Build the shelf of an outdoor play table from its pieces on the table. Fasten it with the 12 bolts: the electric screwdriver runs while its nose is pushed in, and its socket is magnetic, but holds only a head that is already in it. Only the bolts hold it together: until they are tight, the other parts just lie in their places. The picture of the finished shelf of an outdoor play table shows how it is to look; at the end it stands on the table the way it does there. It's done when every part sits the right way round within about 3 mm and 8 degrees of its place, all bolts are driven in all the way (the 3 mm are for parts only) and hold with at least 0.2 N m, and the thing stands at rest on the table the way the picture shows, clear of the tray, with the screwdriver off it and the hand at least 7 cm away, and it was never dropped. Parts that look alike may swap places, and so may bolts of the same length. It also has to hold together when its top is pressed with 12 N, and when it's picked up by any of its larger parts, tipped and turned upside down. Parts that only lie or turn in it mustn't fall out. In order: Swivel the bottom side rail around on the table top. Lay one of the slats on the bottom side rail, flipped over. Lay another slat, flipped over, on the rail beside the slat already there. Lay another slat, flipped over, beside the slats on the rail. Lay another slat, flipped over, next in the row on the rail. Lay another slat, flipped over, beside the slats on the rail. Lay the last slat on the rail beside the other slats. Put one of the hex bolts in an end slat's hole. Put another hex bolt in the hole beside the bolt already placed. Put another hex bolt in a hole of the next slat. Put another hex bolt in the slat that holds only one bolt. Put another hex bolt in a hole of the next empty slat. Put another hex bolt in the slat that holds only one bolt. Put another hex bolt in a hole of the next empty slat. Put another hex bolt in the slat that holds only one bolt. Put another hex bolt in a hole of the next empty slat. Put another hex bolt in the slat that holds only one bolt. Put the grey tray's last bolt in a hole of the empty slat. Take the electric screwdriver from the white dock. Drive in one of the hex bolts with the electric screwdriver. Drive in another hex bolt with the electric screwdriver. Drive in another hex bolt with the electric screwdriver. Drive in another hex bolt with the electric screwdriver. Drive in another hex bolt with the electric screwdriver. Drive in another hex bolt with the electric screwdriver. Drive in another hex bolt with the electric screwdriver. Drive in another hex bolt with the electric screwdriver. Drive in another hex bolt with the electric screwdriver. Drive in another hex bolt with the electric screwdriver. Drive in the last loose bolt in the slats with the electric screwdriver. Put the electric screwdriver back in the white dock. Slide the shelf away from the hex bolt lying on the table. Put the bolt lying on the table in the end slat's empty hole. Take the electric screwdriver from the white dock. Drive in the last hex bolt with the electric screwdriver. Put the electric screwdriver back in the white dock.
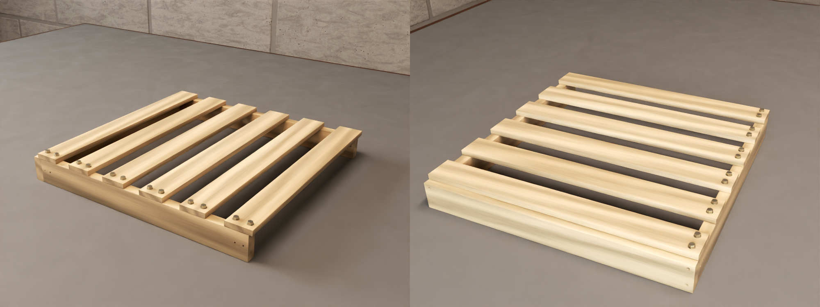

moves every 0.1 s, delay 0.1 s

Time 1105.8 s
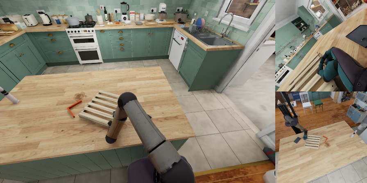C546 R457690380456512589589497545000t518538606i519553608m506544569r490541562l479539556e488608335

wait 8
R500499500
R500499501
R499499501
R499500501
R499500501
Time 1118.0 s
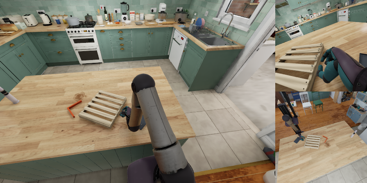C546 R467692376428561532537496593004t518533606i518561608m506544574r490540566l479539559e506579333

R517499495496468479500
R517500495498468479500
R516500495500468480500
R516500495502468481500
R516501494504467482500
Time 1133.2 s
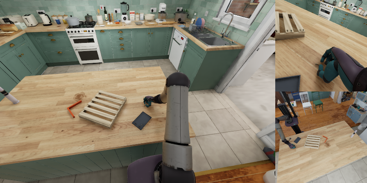C545 R517698405465593489462497593002t517534606i519559608m506544574r490540566l479539560e544577342

R491502494500493500500
R491504494500494500500
R493505495500495500500
R496505497
R499504498
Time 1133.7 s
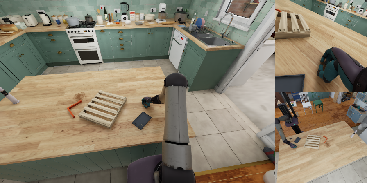C545 R514700403466593486455497589002t517534606i519559608m506544574r490540566l479539560e543578343

hold
R501501499
hold
hold
hold
Rt500500501
hold
hold
hold
R499500499
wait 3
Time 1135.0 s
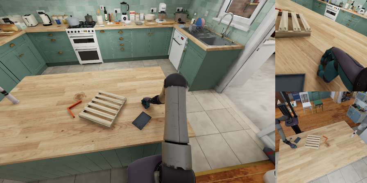C545 R514701403466593486454497589002t517535606i519559608m506544574r490540566l479539560e543579343

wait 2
Rt501500501
Rt500504500i500495500
hold
Ri500495500
Rt500502500i501495499
Rt500498500i500498499l500500499
Rt500498499m500500498r500501498l500501498
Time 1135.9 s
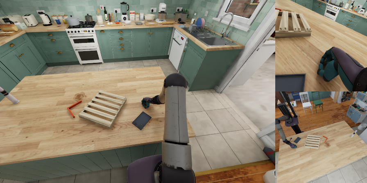C545 R514701403466593486454497589000t518538606i519554608m506544574r490540566l479539560e543579343

Rt500501499i500498499m500500497
Rr500500497l501501498
Rm500500498r500500498
hold
Rl500500499
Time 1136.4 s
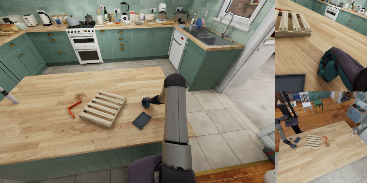C545 R514701403466593486454497589000t518537606i519553608m506544571r490540563l479540557e543579343

hold
hold
Rr499500499
R501498500m500500499
R501497500
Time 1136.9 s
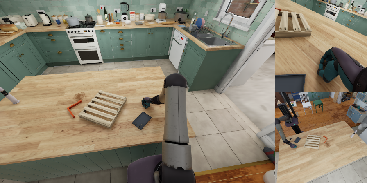C545 R514701403466593486454497589000t518537606i519553608m506544570r490540562l479540556e543579343

R500494499
R500492499i500498499
R500490498
R500492499
R500494499
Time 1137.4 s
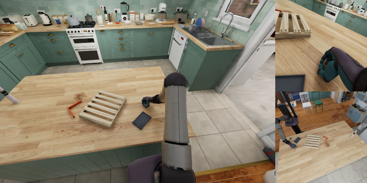C545 R514698403466593486454497589000t518537606i519553608m507544569r490540562l479540556e542576342

hold
hold
hold
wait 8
R499498498500501500500
R497497497500503501500
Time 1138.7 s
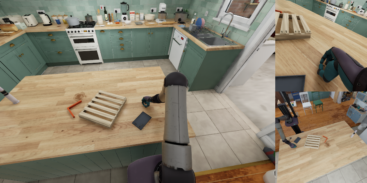C545 R514697403466593486455497589000t518537606i519553608m507544569r490540562l479540556e542576342

R491495495500508502500
R484493491499514503500
R475491487498520505500
R469490483498524507500
R465491480498528510500
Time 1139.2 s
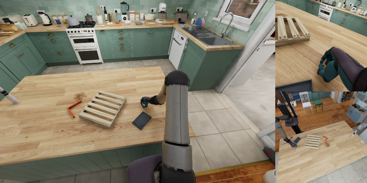C545 R508695400461591491469496595000t518537606i519553608m507544569r490540562l479540556e542572339

R463492478498530513500
R462492478500531516500
R464492479501531517500
R466493480503531518500e452504497
R466493480505530519500
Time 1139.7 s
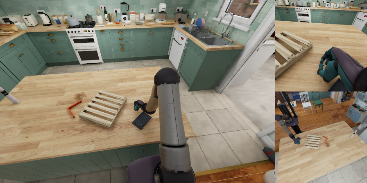C545 R491691392442581510513496599000t518537606i519553608m507544569r490540562l479540556e528567337

R466494480508529520500
R466495480510528520500
R467496482512528520500
R467497483513527520500
R466497485515526519500
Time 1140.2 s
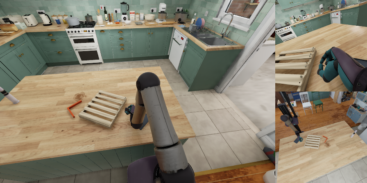C546 R474691382434555550559496581000t518537606i519553608m507544569r490540562l479540556e507582335

R466498486517525518500
R468499487517523516500
R471500489517521514500
R477500491514517511500
R483501493512513508500
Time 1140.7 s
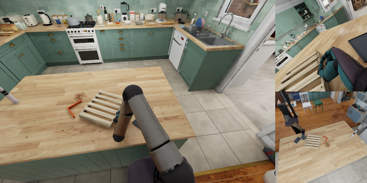C546 R460690378448524582584497554000t518537606i519553608m507544569r490540562l479540556e491602335

R489501495508508505500
R494501497505505503500
R497501498
hold
hold
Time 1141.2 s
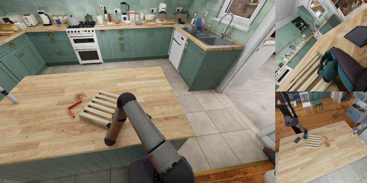C546 R456690376456513589589498545000t518537606i519553608m507544569r490540562l479540556e487608334

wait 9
Ri500498499
hold
hold
hold
hold
hold
hold
hold
hold
R500499500
R499499501
R499499502
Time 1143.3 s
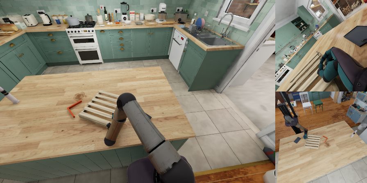C546 R456690376456513589589498545000t518537606i519553608m507544569r490540562l479540556e487608334

R499500502
R499501502501500500500t500501500
hold
R500500500
hold
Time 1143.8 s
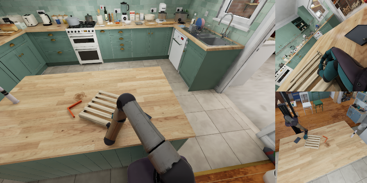C546 R455691377456512589589497545000t518537606i519553608m507544569r490540562l479540556e486609334

hold
hold
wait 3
R501500500
hold
R501501501
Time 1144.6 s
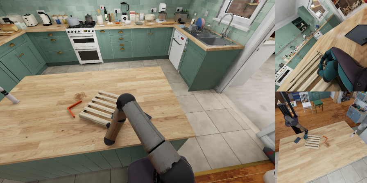C546 R455691378456512589589497545000t518537606i519552608m507544569r490540562l479540556e486609334

R501501500
hold
R501501498t500502499
R502500498
R502500498
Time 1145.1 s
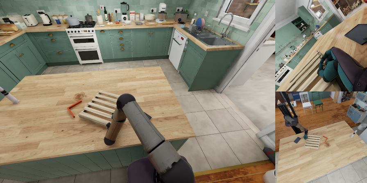C546 R455691378456512589589497545000t518538606i519552608m507544569r490541562l479540556e486610334

R502500498
R502500498
R502501498
hold
Rt500501500
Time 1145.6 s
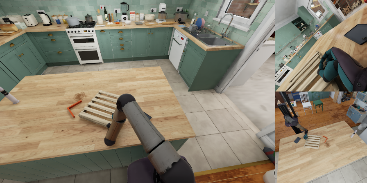C546 R455692377456512589589497545000t518538606i519552608m507544569r490541562l479540556e486610334

R501499499t500499500i500503500m500500501r500500501
Rt500498500i499504500l500500501
Rt500496500i499506500
Rt500495500i499505500
Rt500498501m500500502r500500501l500499501
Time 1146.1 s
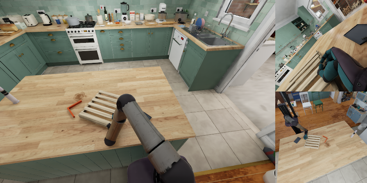C546 R455692377456512589589497545000t518537606i519556607m507544570r490541563l479540557e486610334

Rm500500503r500500502l500500501
Rr500500503l500499502
Rm500500502
hold
Rl500500501
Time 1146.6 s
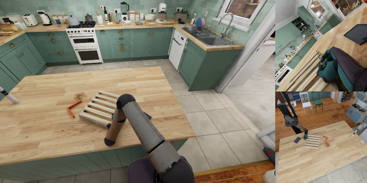C546 R455692377456512589589497545002t518535607i518559607m507544573r490540566l479539559e486610334

hold
hold
hold
hold
hold
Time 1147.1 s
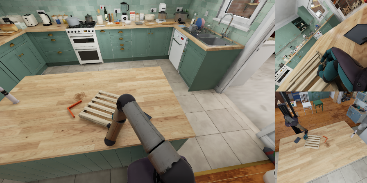C546 R455692377456512589589497545002t518535607i518559607m507543574r490541566l479539560e486610334

hold
hold
hold
hold
hold
